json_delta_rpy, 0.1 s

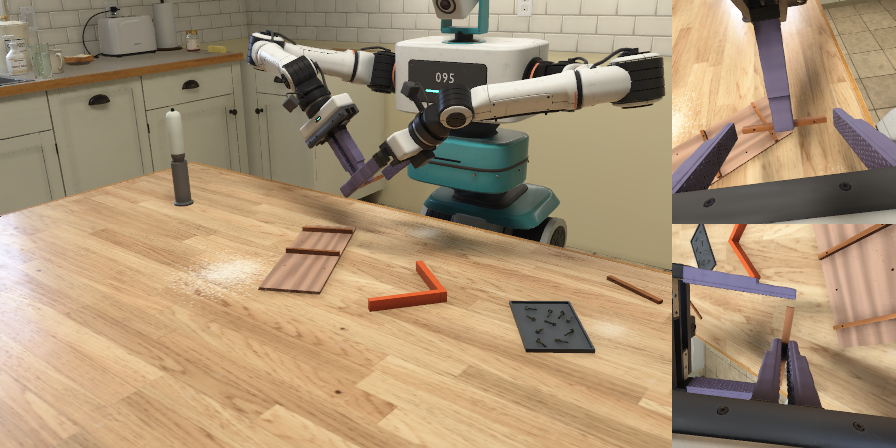R 440 -7 882, -1 63 -78, 0 -78 -63, 8. L 440 6 881, 0 -75 -66, -100 0 1, 126. Base. Camera 1455 799 1275, -71 -62 -35, -65 76 -3

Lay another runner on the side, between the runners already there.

{"right": {"grip": 0.05}, "left": {"grip": 0.80}}
